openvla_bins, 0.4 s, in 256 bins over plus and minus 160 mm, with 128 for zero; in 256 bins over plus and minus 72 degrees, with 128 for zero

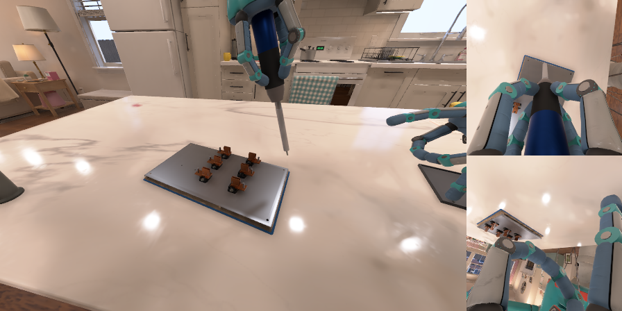R 311 9 256, -70 63 34, -18 30 -94, 0, tips 0 -7 108, 85 0 117, 0 5 107, -85 0 117. L 61 -127 244, 32 84 43, 57 20 -80, 23, tips 0 20 121, 17 0 122, 0 -17 121, -20 0 122. Base. Camera 262, 0 -83 -56

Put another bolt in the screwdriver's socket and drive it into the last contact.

158 133 135 94 189 131 12 128 125 131 137 128 121 128 133 132 117 128 120 101 144 144 141 137 164 18 128 128 128 128 128 128 128 128 128 128 128 128 128 128 128
